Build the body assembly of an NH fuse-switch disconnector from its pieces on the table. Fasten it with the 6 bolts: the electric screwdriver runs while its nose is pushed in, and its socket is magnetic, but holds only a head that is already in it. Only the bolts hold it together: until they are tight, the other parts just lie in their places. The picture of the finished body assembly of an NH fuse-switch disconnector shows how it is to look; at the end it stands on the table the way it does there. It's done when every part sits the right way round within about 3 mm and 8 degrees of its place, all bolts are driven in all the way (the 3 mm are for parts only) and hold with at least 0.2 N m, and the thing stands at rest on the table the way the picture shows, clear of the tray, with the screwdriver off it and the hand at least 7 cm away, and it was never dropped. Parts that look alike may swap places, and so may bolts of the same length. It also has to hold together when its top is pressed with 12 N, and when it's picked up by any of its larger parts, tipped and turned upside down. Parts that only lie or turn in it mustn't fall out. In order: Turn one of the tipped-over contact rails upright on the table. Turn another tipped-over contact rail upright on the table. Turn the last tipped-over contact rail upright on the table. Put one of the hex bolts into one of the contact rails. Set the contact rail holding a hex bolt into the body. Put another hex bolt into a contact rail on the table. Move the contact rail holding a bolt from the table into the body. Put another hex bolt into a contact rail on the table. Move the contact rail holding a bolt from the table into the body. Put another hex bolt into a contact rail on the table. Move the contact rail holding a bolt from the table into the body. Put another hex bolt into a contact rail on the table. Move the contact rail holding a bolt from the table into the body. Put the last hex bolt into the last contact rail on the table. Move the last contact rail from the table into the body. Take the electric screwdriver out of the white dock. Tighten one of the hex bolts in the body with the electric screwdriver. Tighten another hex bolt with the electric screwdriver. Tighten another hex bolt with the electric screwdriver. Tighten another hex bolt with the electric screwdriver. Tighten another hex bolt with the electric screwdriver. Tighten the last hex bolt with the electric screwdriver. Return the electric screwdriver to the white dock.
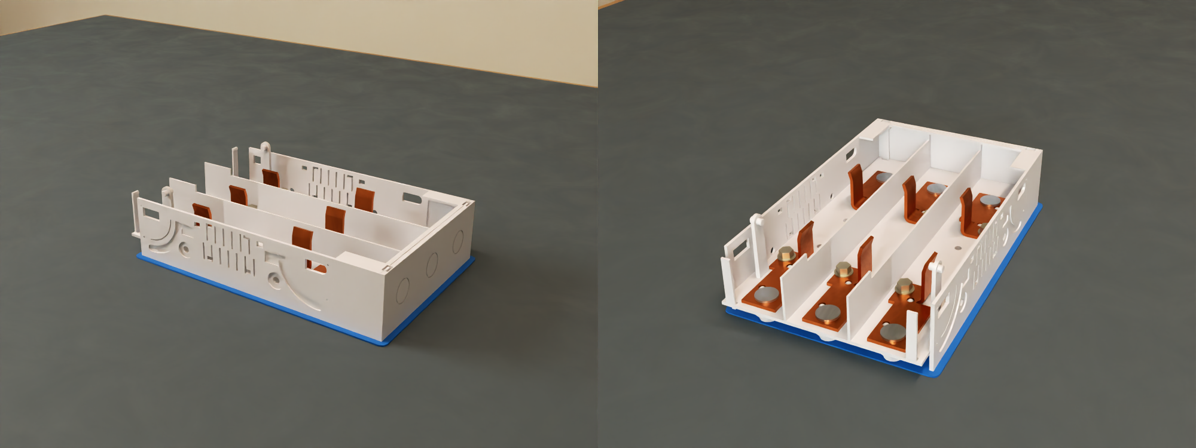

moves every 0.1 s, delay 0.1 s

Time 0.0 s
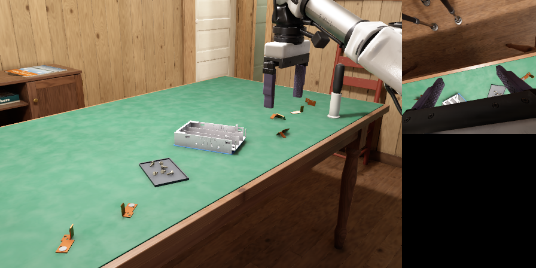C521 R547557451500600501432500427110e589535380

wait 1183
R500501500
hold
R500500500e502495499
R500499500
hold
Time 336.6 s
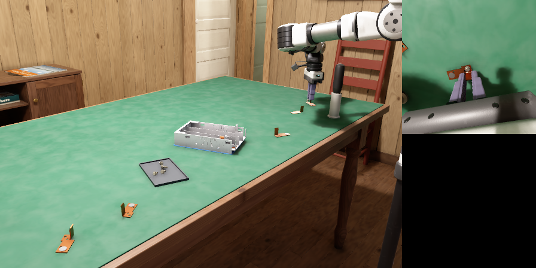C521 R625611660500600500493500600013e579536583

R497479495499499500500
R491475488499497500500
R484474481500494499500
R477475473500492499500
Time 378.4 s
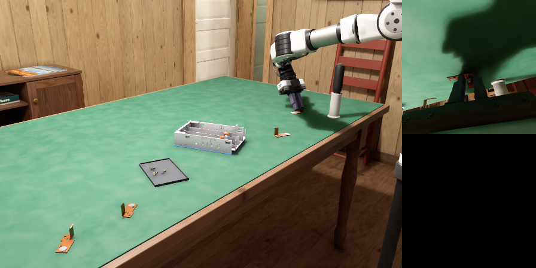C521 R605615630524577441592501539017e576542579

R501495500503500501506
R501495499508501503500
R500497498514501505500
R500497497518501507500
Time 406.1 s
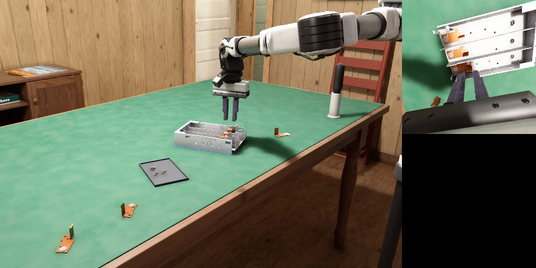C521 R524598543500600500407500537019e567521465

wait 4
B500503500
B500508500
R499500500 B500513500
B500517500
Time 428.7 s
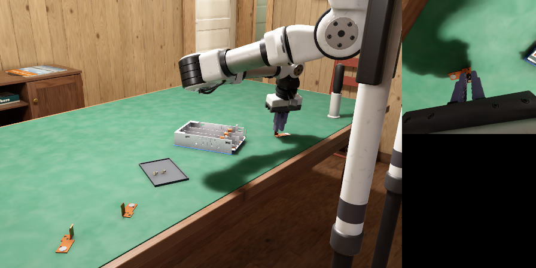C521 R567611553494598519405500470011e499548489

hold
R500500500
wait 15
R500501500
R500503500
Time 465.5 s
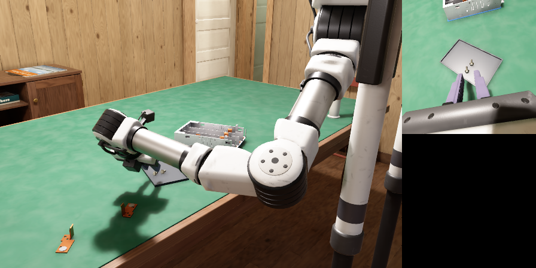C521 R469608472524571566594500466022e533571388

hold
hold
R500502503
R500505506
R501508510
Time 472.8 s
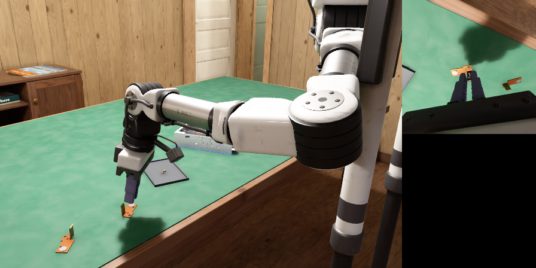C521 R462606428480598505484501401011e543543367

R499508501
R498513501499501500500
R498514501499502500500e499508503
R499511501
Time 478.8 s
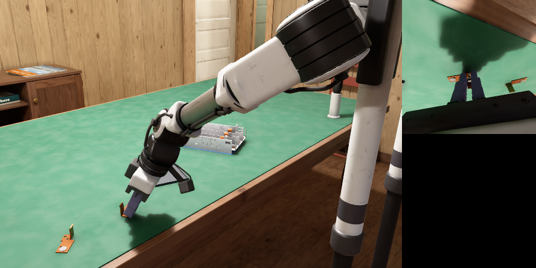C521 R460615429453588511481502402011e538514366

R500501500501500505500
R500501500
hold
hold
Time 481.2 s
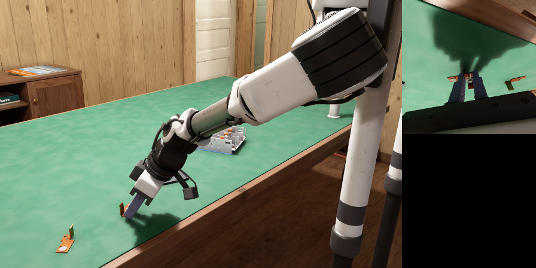C521 R461615429448584512480502402017e542518364

R500499500500500500503
R500498500500500499500
R499497500499500498506
R498496500498500494500
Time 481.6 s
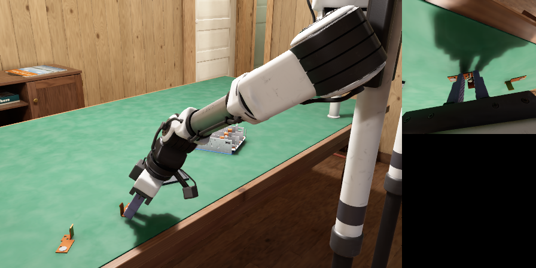C521 R461615429449585512480502402023e542518364

R497495500497501489500
R496495500495502483500
R494496501494502479500e458464530
R493496502494502477500e464481528
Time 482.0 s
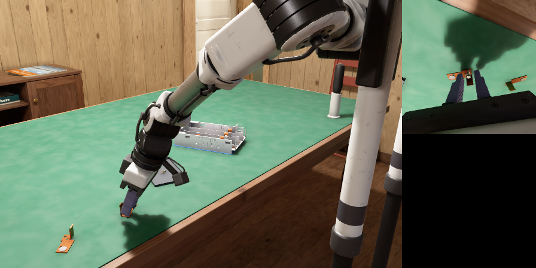C521 R459613428466594508479500402023e531504371

R495496502495503477505
R496498502496503481500
R497500502497502486500
R499503501499501492500
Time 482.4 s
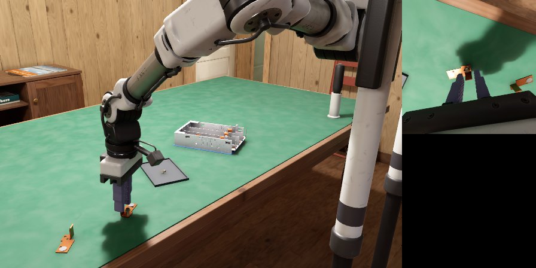C521 R457612429495600501475500403023e517500381

R499503501499500497497
R500502500
hold
R500501500
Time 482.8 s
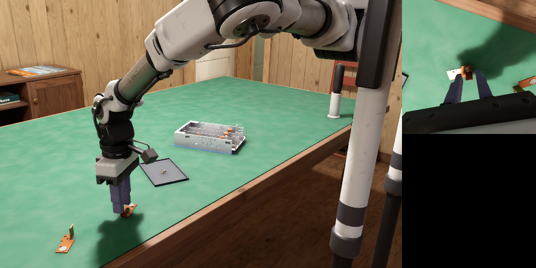C521 R456613430500600500475500403028e514502383

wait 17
R500500500500500500493
hold
hold
R500500500500500500504
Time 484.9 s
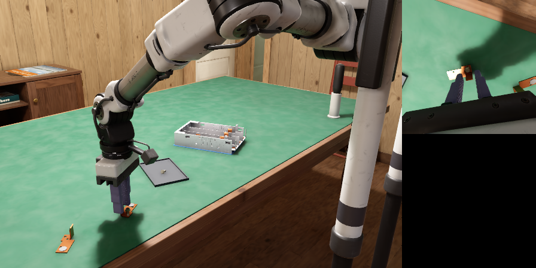C521 R456613430500600500475500403025e514502383

R500500500500500500504
R500500500500500500504
R500500500500500500504
hold
R500500500500500500504
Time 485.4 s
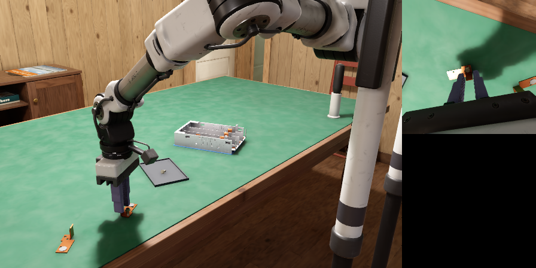C521 R456613430500600500475500403014e514502383

R500500500500500500504
hold
hold
hold
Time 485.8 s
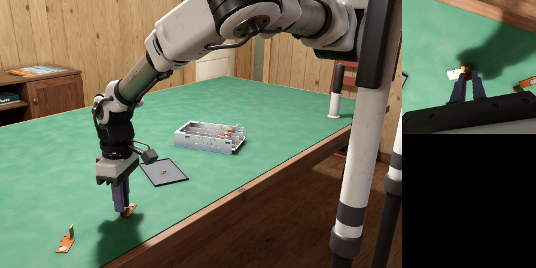C521 R456613430500600500475500403013e514502383

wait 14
R500498500
R500497500
R500494500
R501490500
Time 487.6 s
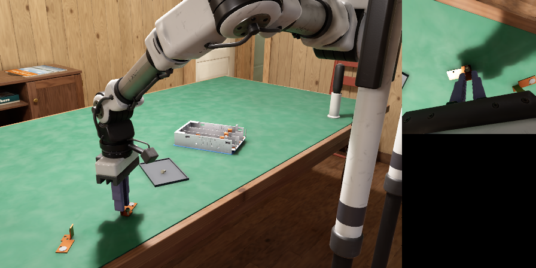C521 R456612430500600500475500403013e514502383

R501484501501499500500
R501479504501498500500e507495495
R505475513500495500500e506496495
R510474523500492500500
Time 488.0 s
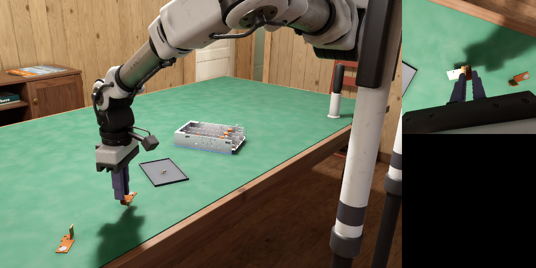C521 R457604431500600501477501403013e517499382

R513475533500488500500
R515476540500485499500e493492510
R517479544500484499500e491499509
R518484545500484500500
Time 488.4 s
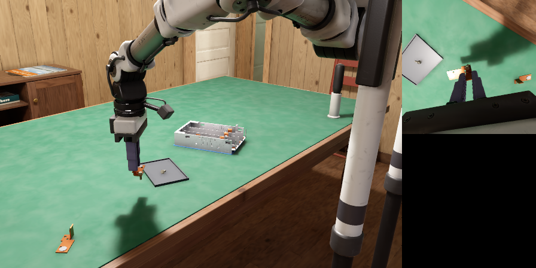C521 R463593446500600500496500400013e516494384

R518491547500483500500
R518496549500482500500
R519498550500481500500e478509522
R519499549501481500500e478516521
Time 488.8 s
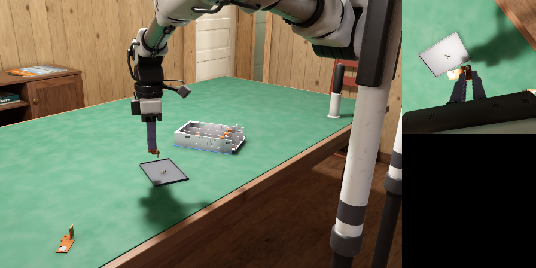C521 R471590467499600500522500402013e509491393

R520499549501482500500
R520499549500482500500
R519499550500482500500
R518500550501481500500
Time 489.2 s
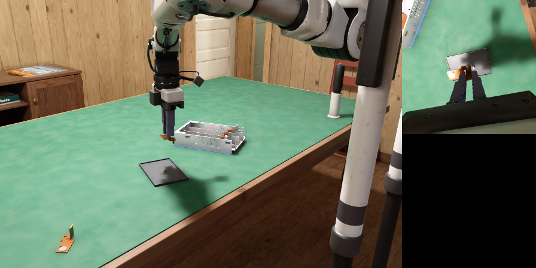C521 R479589488499600500548500412013e499495405

R518500549501481500500
R518500549500482500500
R518500550500482500500
R518501550501482500500
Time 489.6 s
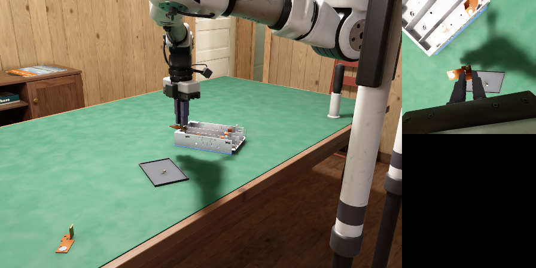C521 R487589509499600499570500428013e490496424

R519504550501482500500
R519507549501482500500
R518508545500483500500
R516506539500485500500
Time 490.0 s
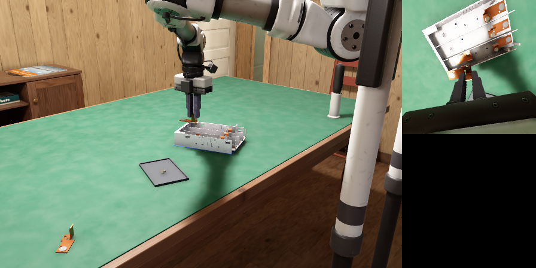C521 R496592531500600500586500450013e486499445

R512504528501490500500
R507503517501494500500
R503501507
R501500502500499500500
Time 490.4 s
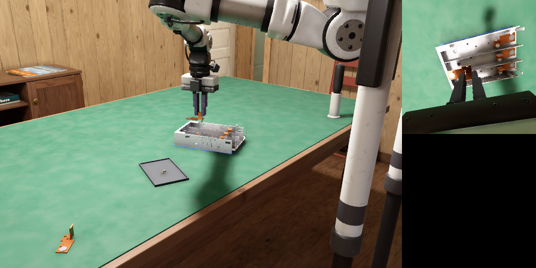C521 R500594541500600500593500462013e486502458

hold
hold
hold
hold
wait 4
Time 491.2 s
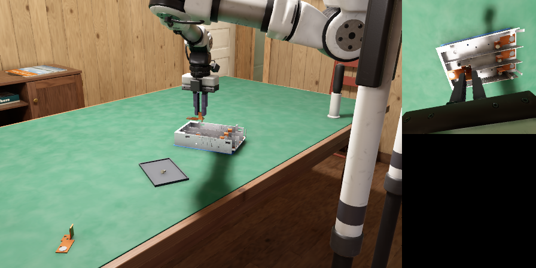C521 R500593542500600500593500463013e486502459

hold
hold
hold
hold
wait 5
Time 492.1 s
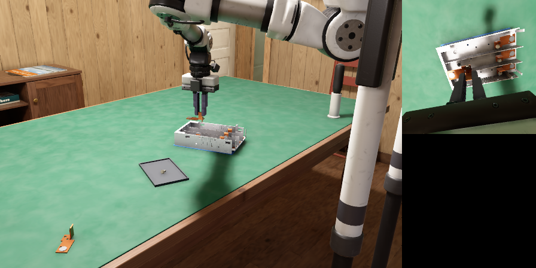C521 R500593542500600500593500463013e486502459

hold
hold
hold
hold
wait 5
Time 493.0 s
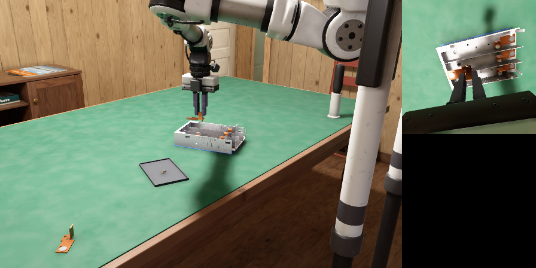C521 R500593542500600500593500463013e486502459

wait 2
R500501500
R501507499
R502514497
R504520497
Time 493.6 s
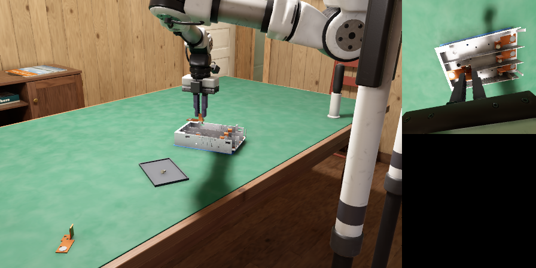C521 R500596541500600500593500462013e486503459

R505524497
R503521499
R502515501
R501509502
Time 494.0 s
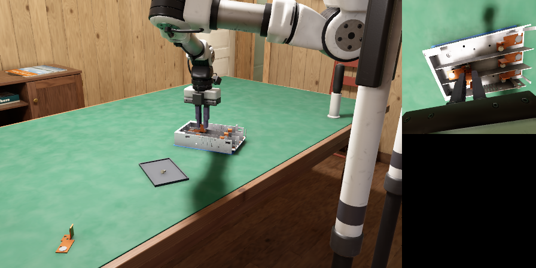C521 R502605540500600500593500463013e485507460

R500506501
R499504500
hold
hold
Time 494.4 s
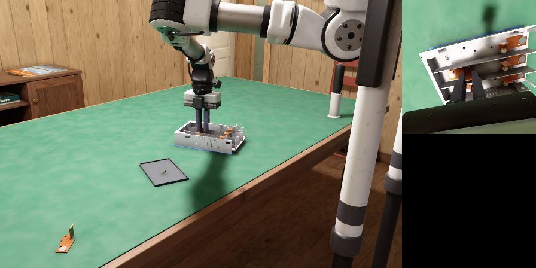C521 R502607541500600500593500462013e485509461

hold
hold
hold
hold
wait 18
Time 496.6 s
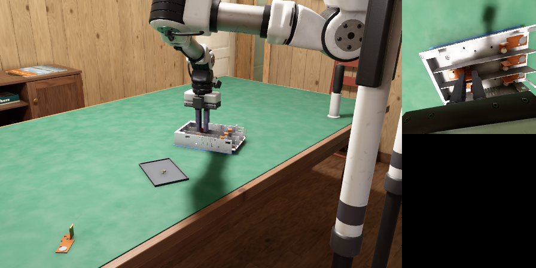C521 R502607541500600500593500462013e485509461

R501500500
R502501500
R501503500
R501504499
R500504499
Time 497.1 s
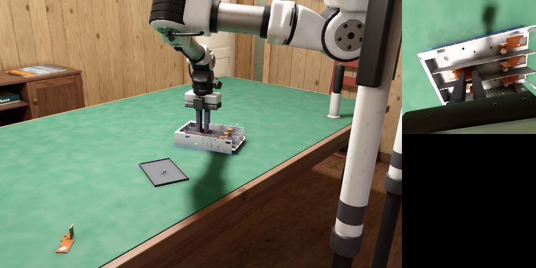C521 R502608541500600500593500462013e485509461

R500503500
hold
hold
hold
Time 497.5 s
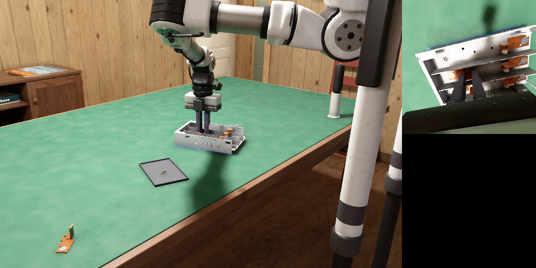C521 R502609541500600500593500463013e485510461

hold
hold
hold
hold
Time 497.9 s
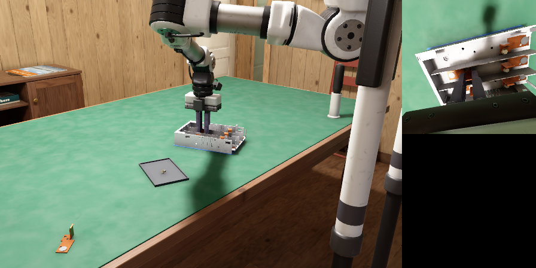C521 R502609541500600500593500463013e485510462

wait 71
R500500500500500500514
R500500500500500500506
hold
hold
hold
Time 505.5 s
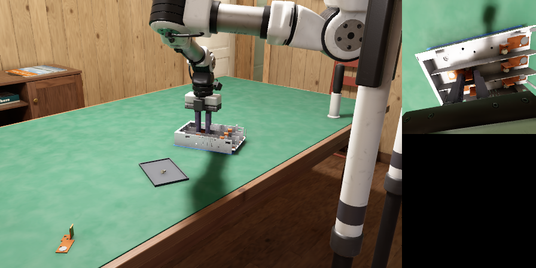C521 R502609541500600500593500463019e485510462

R500498500
R500494500
R499488499
R499481499501500500510
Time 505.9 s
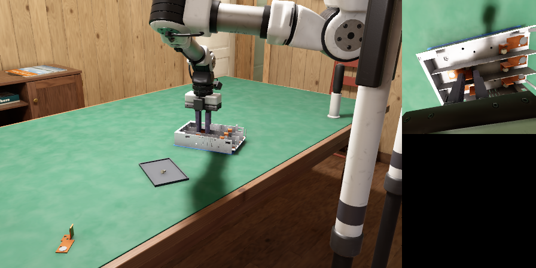C521 R502608541500600500593500463019e485509461

R497480494503500499500
R494484486505500498515
R489490476508501496500
R485495467512501494500
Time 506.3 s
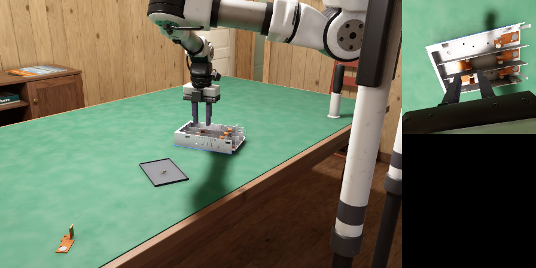C521 R501600538501600504593501463034e485505454

R482499461514501493500
R482501459515501493500
R482502458516501493500
R482501459516500493500
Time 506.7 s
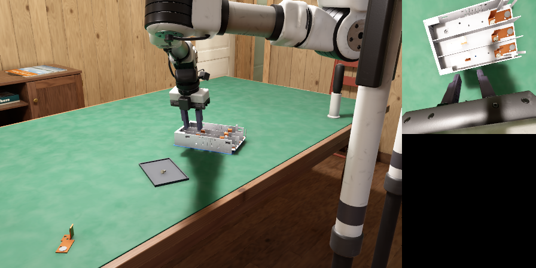C521 R494599522510597523592500461034e488509424

R481501459515500493500
R482501459515501493500
R483502458515501493500
R483503458515501493500
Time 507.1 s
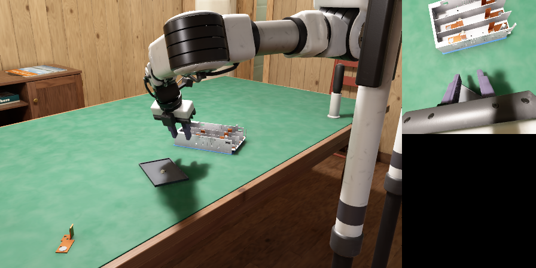C521 R486599504520587545592499460034e501521396

R482507458515501494500
R482512460515501494500
R484516463513501495500
R486517467511501495500
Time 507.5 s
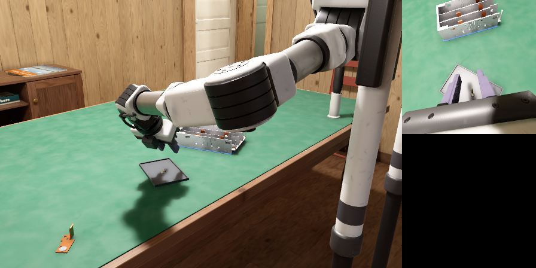C521 R478602486528572563591500459034e517538381

R490515475509501496500
R493511483506500498500
R497507491503500499500
R499503496
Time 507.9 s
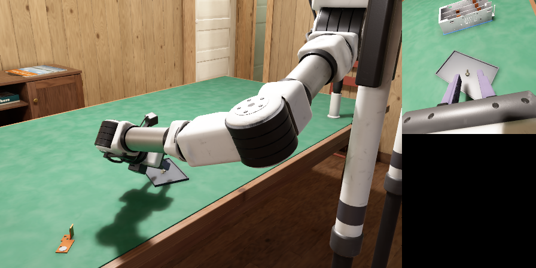C521 R473608474532561572591501459034e524549380

hold
hold
hold
hold
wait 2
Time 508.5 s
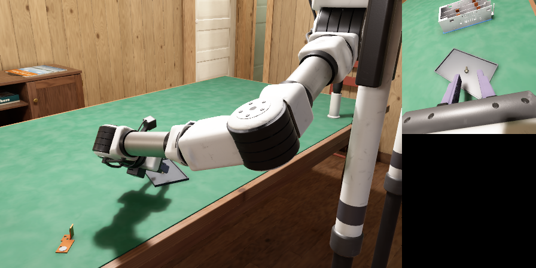C521 R473609473533560573591501459034e524550380

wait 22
R500500501500500500495
R500502503
R500504507500501500493
R501507511499501500504
R502509514499501500504
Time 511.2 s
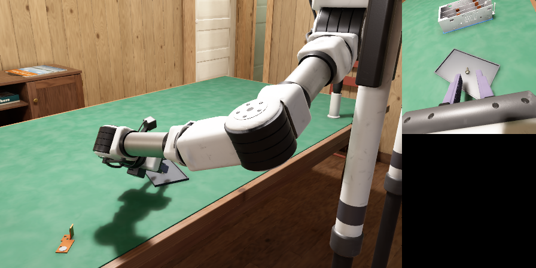C521 R473610476533560573591500458027e523550380

R503508512500500500504
R503506509500500500500
R503504506500500500504
R502503505500500500504
